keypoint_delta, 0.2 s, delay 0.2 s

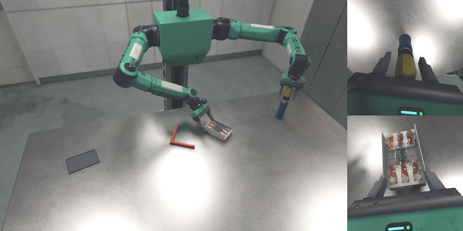R 196 916 976, 56 68 -46, -64 0 -77, 79. L 622 787 1077, -1 100 -2, -94 0 33, 62. Base. Camera 943, 0 65 76, 100 1 0

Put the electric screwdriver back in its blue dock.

R501499500509503516487503488 L500452500500500500500500500 B500500500
